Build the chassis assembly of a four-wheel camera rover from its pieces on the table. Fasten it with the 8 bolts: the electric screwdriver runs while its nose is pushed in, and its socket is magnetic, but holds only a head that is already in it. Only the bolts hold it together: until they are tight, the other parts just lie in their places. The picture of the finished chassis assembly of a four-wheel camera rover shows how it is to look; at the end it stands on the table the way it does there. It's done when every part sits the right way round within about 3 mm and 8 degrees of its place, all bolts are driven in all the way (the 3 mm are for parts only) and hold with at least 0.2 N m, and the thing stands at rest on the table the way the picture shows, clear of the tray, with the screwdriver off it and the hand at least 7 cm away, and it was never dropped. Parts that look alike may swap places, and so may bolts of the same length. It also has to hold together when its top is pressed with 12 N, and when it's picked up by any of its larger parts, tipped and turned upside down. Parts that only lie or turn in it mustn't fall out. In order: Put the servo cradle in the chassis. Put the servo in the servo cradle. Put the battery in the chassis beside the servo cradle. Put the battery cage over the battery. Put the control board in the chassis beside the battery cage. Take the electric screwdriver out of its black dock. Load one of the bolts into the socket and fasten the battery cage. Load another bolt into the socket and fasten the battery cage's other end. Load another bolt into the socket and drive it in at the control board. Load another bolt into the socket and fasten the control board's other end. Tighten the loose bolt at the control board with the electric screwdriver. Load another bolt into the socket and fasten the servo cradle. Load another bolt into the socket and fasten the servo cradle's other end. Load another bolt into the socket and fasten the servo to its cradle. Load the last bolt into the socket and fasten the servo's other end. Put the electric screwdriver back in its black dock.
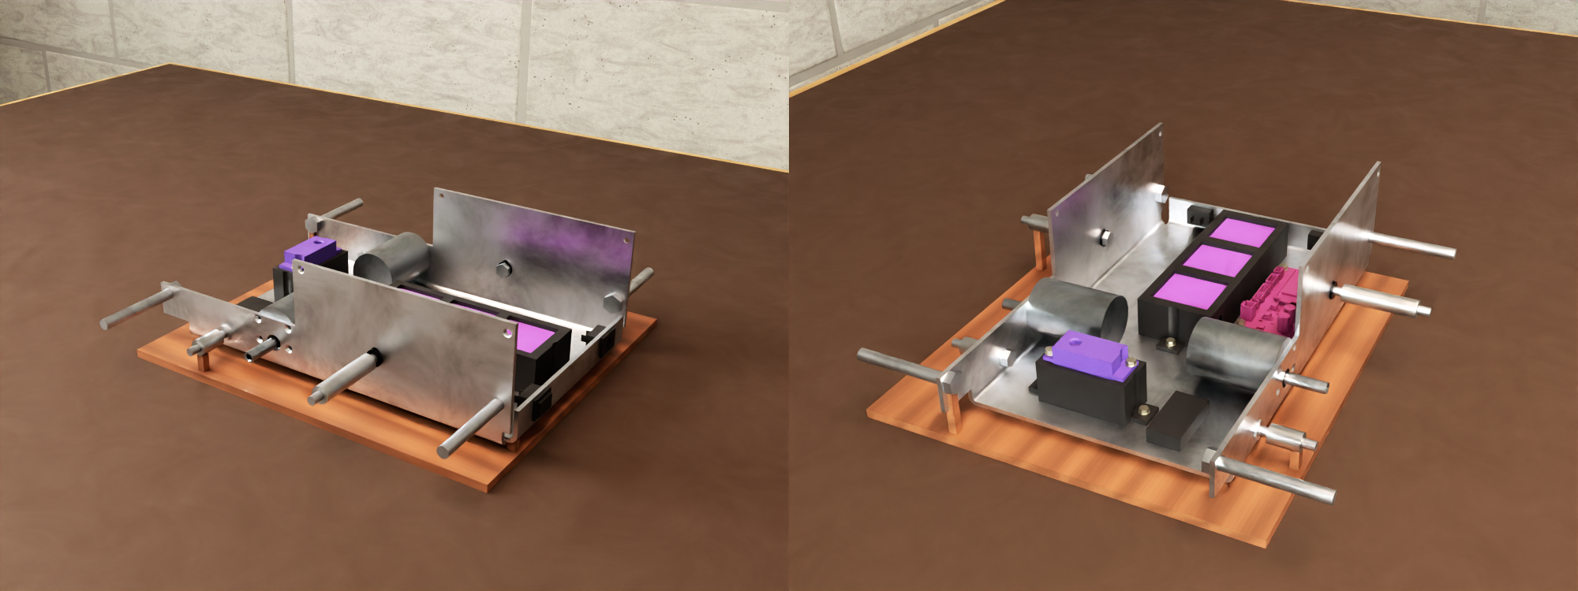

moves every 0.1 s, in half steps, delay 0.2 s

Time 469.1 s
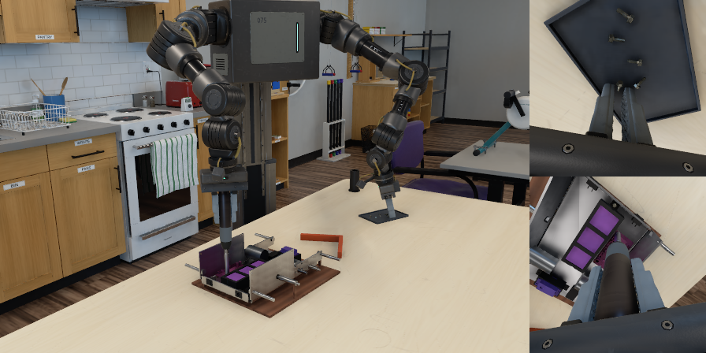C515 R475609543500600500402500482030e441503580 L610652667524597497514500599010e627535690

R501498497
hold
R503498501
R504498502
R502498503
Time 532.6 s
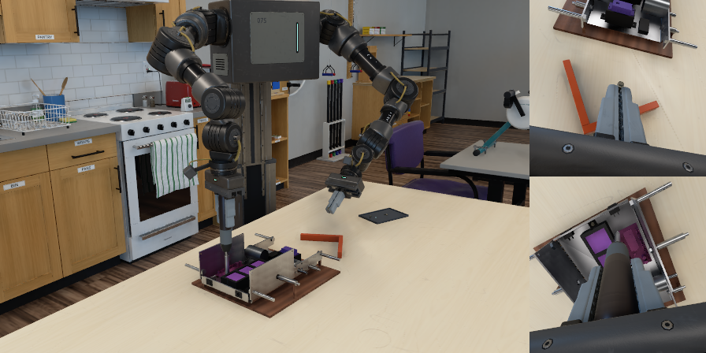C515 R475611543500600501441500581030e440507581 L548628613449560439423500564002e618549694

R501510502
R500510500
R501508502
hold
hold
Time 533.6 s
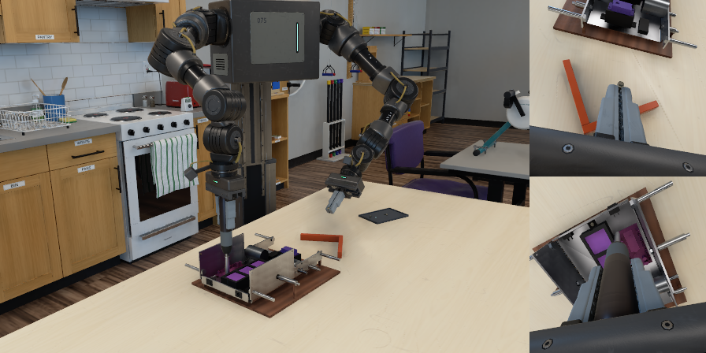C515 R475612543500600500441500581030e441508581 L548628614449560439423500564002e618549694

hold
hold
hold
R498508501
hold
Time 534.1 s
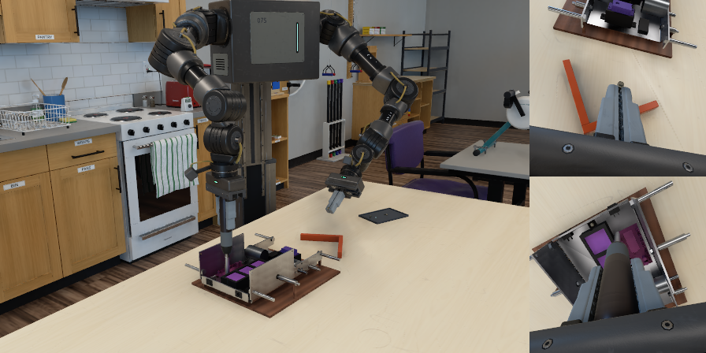C515 R475612543499600500441500581030e441508581 L548628614449560439423500564002e618549694

hold
hold
hold
hold
hold
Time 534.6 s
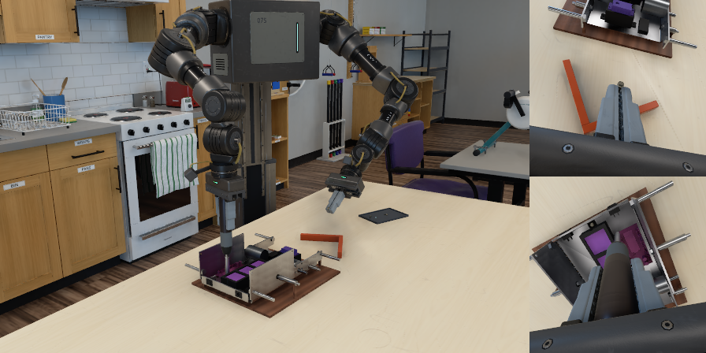C515 R475613543500600500441500581030e441508581 L548628614449560439423500564002e618549694

hold
hold
hold
hold
hold
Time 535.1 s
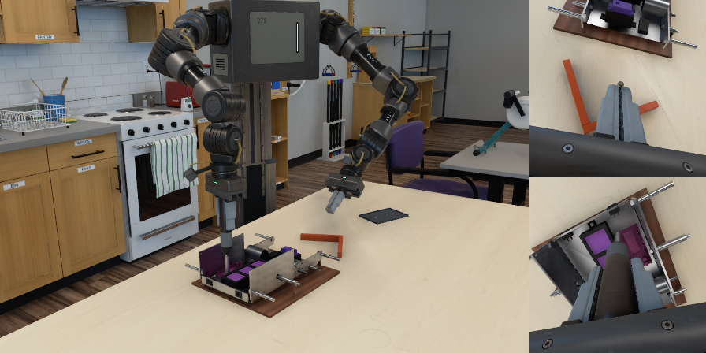C515 R475613543500600500440500580030e441508581 L548628614449560439423500564002e618549694

hold
hold
hold
hold
hold
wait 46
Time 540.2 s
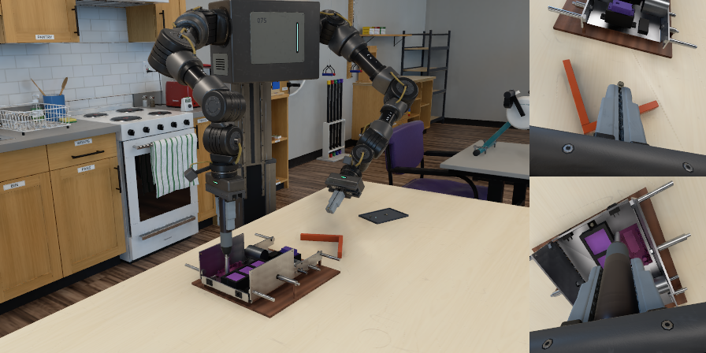C515 R475613543500600500441500581030e441508581 L548628614449560439423500564002e618549694

hold
hold
hold
hold
hold
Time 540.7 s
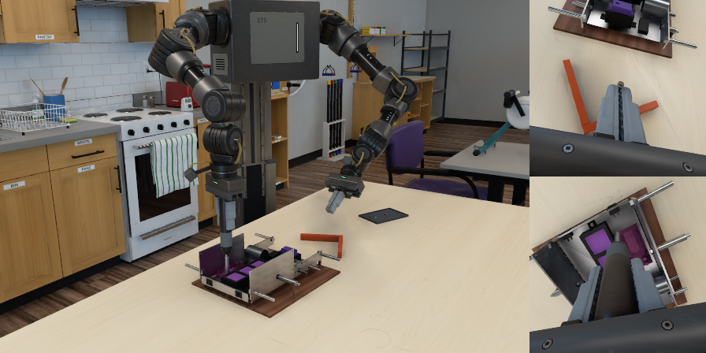C515 R475613543500600500441500581030e441508581 L548628614449560439423500564002e618549694

hold
hold
hold
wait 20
R499498503
R499484503
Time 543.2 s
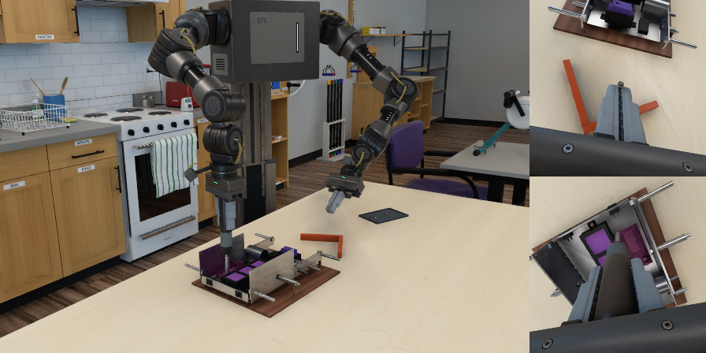C515 R475613543500600500441500581030e441508581 L548628614449560439423500564002e618549694

R498464504
R497436502
R498414501
R501400502e476436495
R514404512502500499500
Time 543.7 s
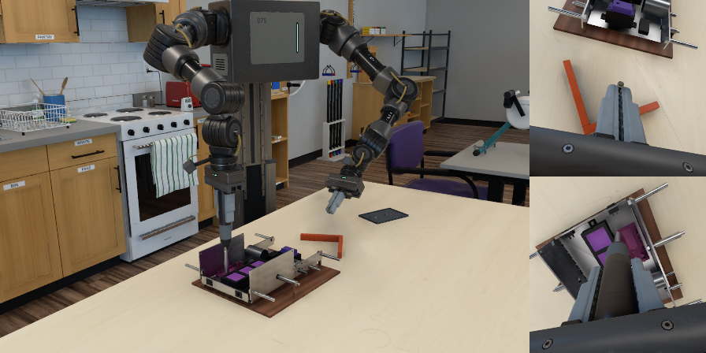C515 R475606543500600500441500581030e438504580 L547628613449560439423499564002e618549694

R532422530505500497500
R551446546510500494500
R563470558511500491500
R568488564511500491500
R567496565511500491500
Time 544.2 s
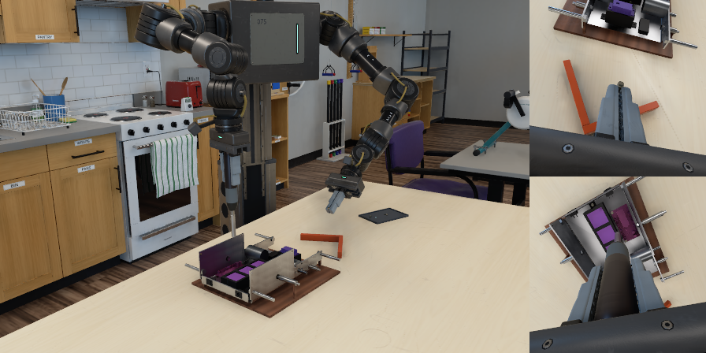C515 R481585549502600504441498581030e434491580 L548628613449560439423500564002e619550694

R566500563511500491500e522506498
R565502562511500491500
R565502562511500491500
R565504562511500491500
R567500562511500491500
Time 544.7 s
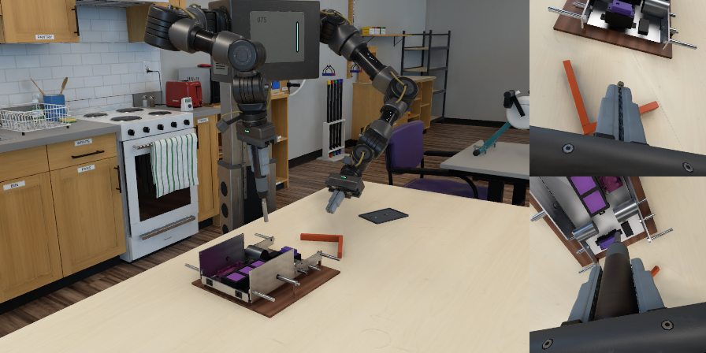C515 R499584565510599513441495580030e439493579 L548627613449560439423499564002e618549694

R568500564511500491500
R568500564511500491500e533514501
R570500563511500491500
R566500560511500491500
R563500558511500491500
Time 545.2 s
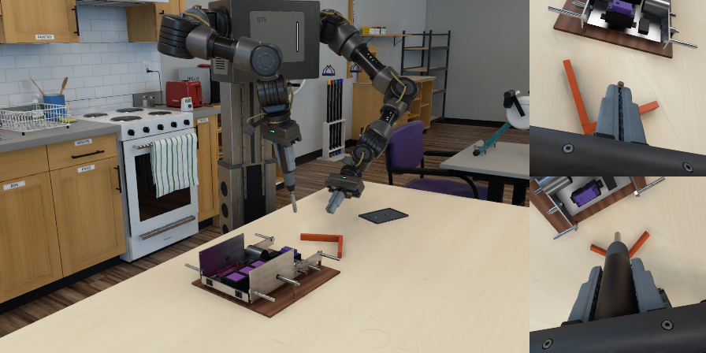C515 R517585582518596523440492580030e448498579 L548628613449560439423499564002e618549694

R555502553509500492500
R546508549508500493500
R538512540506500494500
R529516529504500495500
R520518518
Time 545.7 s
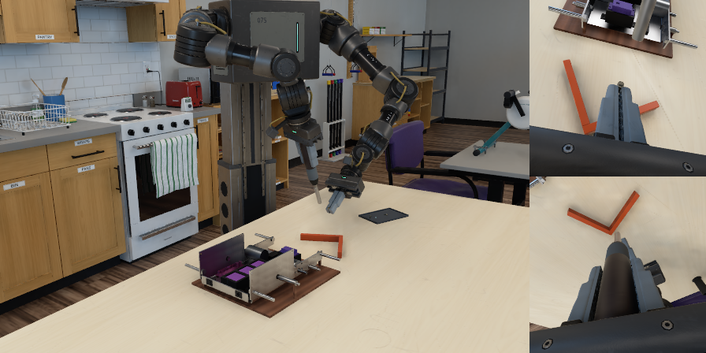C515 R531586595524592531440489579030e457504580 L548628613449560439423499564002e618549694

R511518510502500499500
R505512504e507502500
hold
L501498502
hold
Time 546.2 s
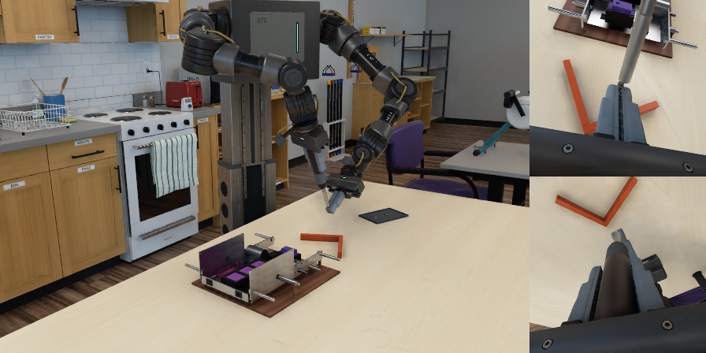C515 R538591601526591533439489579030e461508581 L547628613449560439423499564002e618549694

R498498501
hold
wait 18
L498498501
L498494501
L498490501
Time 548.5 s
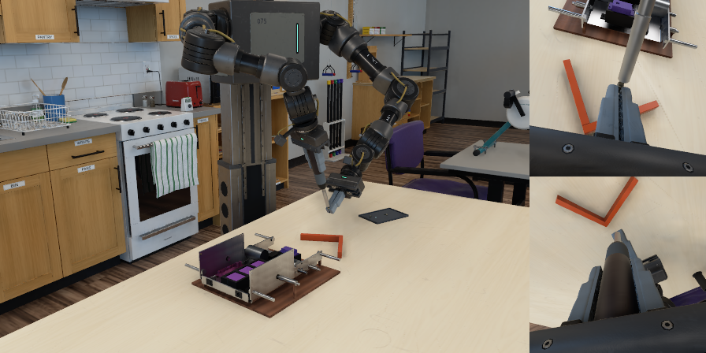C515 R538591601526591533439489579030e461507581 L548627613449560439423499564002e619549694

L498490501
L497494499
L496498498
hold
L499498498
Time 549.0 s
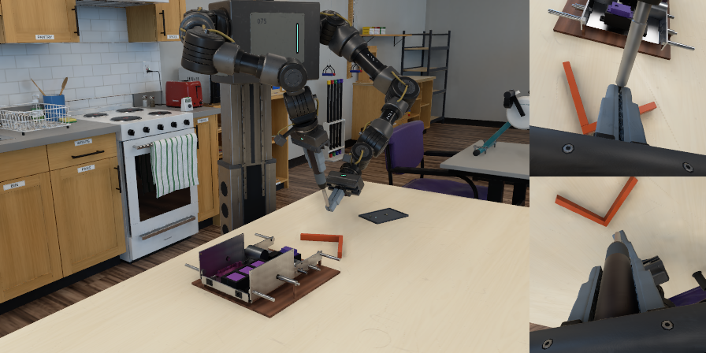C515 R538591601526590533439489579030e461507581 L547626614449560439423500564002e619549694

L502498499
L503498501
hold
L500496504
L498496504
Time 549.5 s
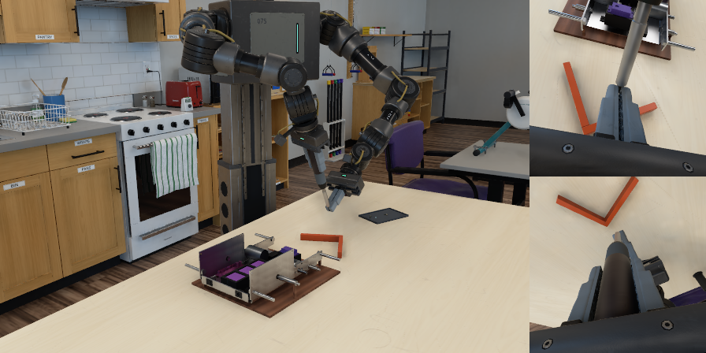C515 R538590601527591533439489579030e461507581 L547626613449560439423499564002e619549694

L497498502
hold
L499496498
R500500500494488494500
R500500500488462484500
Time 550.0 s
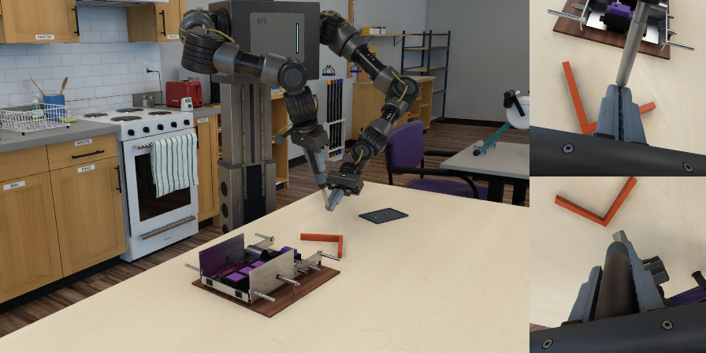C515 R537590601526590534439488579030e461507581 L547626614449560439423500564002e619549694

R498500501481436476500
R499500503475418470500
R501500502473410467500 L500496500
R500498500475412466500e508474498
R500498500477420469500
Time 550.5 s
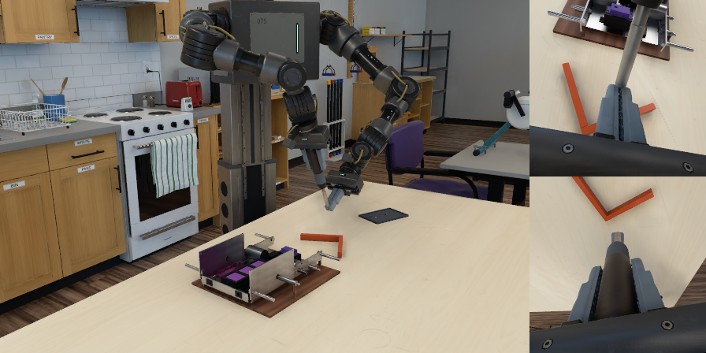C515 R537590601526591533409512539030e461505581 L547625613449560439423499564002e619548694

R500500500481436476500
R498500501489462486500 L498500501
R500498500498492497500 L499496498
R500498500502510503500
hold
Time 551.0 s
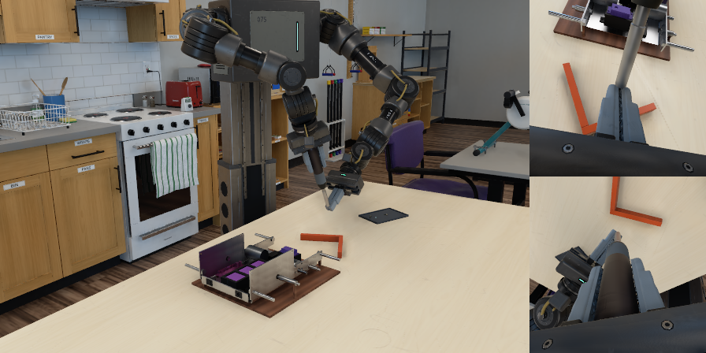C515 R537591601527590533407534483030e462500580 L547625613449560439423500564001e619548694

hold
hold
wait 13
L500500500499500498514
L500500500499500498509
hold
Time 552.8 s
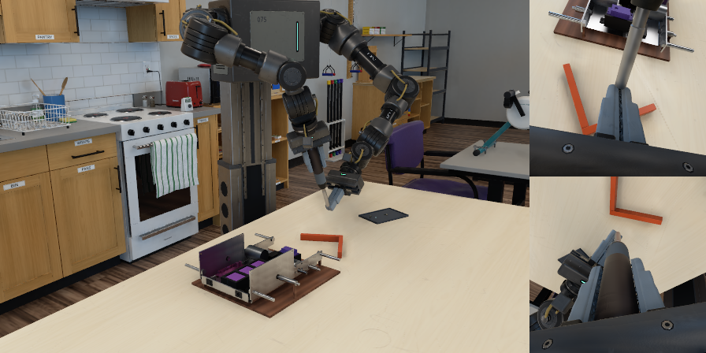C515 R537591601527590533406532488030e462501581 L547625613449560439423500564001e619548694

hold
hold
hold
R500494500 L502498503
R495484496 L508490514501500502500
R488474491498500501500 L519486524507496503500
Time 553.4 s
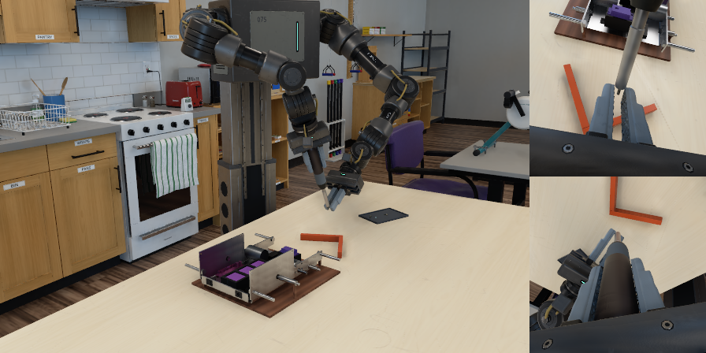C515 R537591601526591533406532488030e462501581 L547625613449560439423500564010e619548694

R478470483496500505500 L529492534516488504500
R468472475492500507500 L536502541526482508500
R458480465487500510500 L545510548534474510500
R449488458482500513500 L550514552540468509500
R447492455481500516500 L551516554542466508500
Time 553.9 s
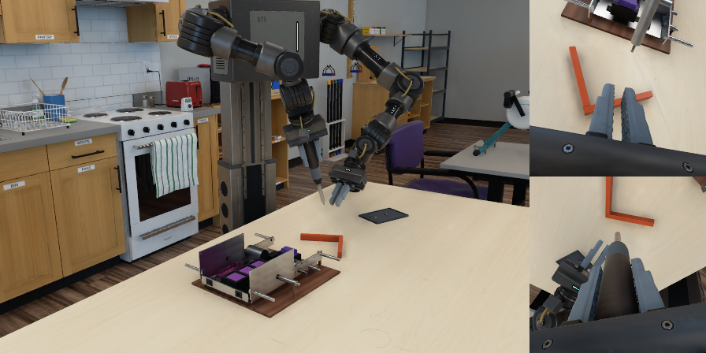C515 R533585597524592530405529487030e459496580 L553624620451565442419491557010e625545698

R448494456481500516500 L551516558540464509500
R448494456481500516500e495470499 L555516560542460508500e527482519
R449498458481500516500 L555514560541460506500
R449508458481500516500 L554514559537460503500
R450522460482500513500 L554516559536458502500
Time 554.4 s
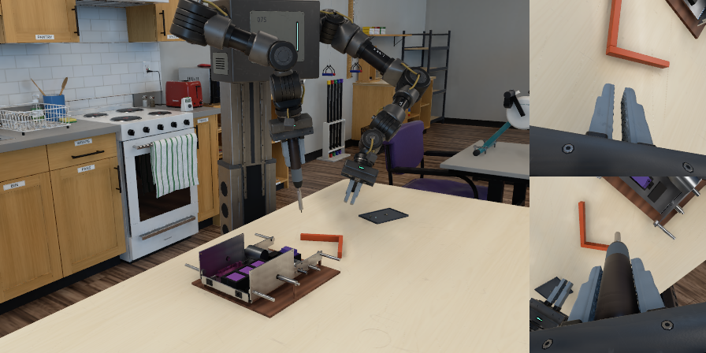C515 R519584586511598514402513483030e456488579 L567628634463581455407469520010e632540705

R461544470487500510500 L551516558535456500500
R476560479492500507500 L551514558534454498500
R490562492 L551516558533454497500
R499556498 L554516559532454495500
R503548501e514528503 L555514558530452491500
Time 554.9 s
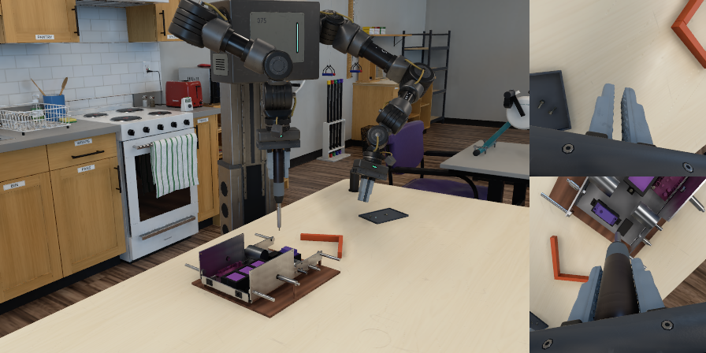C515 R508593577500600501402500483030e456491579 L581632650476593471409468472010e637538710

R503536501 L555512558527452491500
R500524500 L553516557524454490500
R498514501 L545520552522460489500
L539522542519464489500e499504494
L531528533515470491500
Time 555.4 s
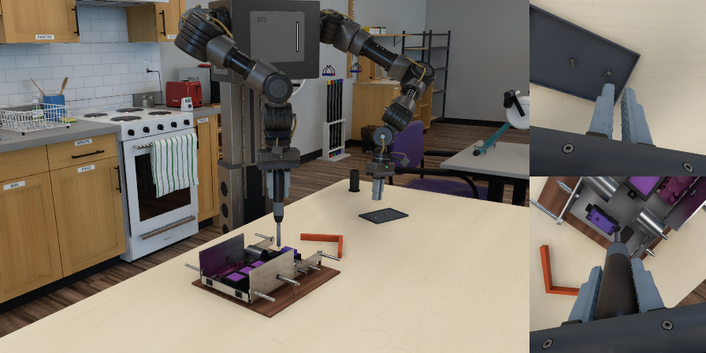C515 R508605576500600501402500483030e459499580 L596636665491599489430486430010e638536714

R500496500498500501500 L521532523510480494500
L513534513505490497500
L507528508
L502518503
hold
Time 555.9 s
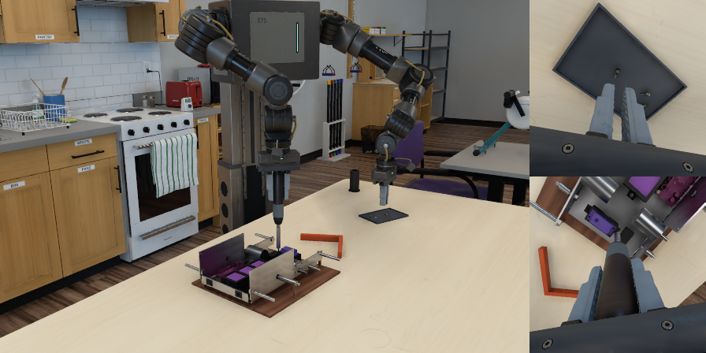C515 R508606576499600500402499483030e459499580 L603643673499600500448500415010e636539713

L499502498
hold
hold
R501498502
hold
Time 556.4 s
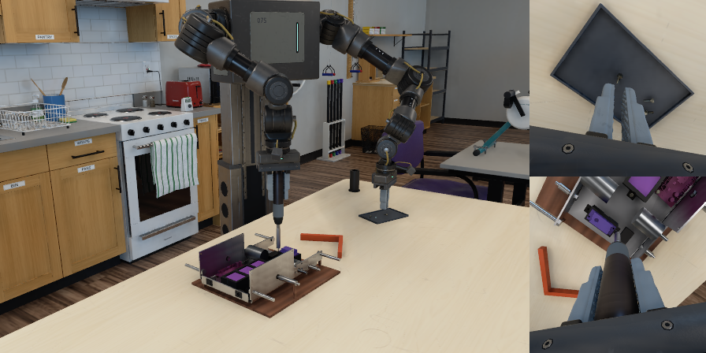C515 R508606576499600500402499483030e459499580 L604646673500600500448500415010e636540713

hold
hold
hold
hold
hold
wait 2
